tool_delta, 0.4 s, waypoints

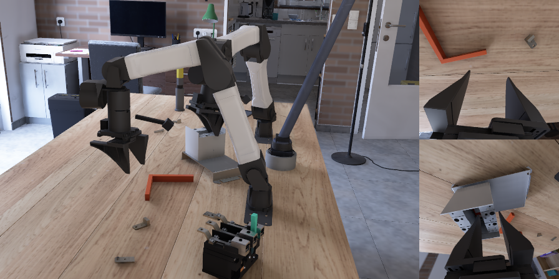R 26 425 1299, -17 98 -12, 52 -2 -85, 39. L -180 439 1039, 0 100 -6, -34 -5 -94, 75. Camera 1302, 1 33 94, 100 -3 0

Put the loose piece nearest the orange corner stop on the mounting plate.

R496500485499497500501 L549560518498508535478
